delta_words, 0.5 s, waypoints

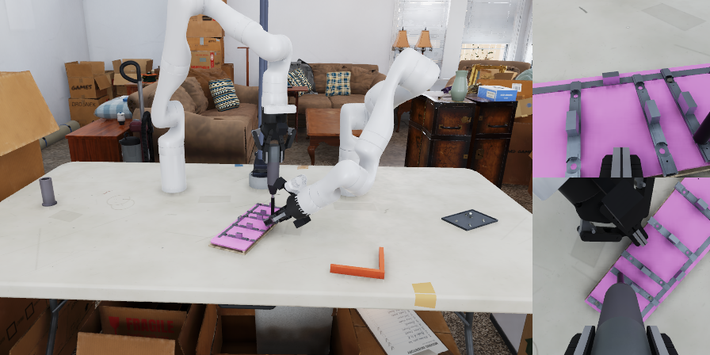R 22 366 1251, -1 100 1, -97 -1 -24, 38. L 16 546 1175, -66 60 45, 57 0 82, 0. Camera 585, 0 33 94, 100 0 0

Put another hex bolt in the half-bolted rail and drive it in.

R down 5 tipaway 0 close 10 L right 1 down 1 tipaway 0
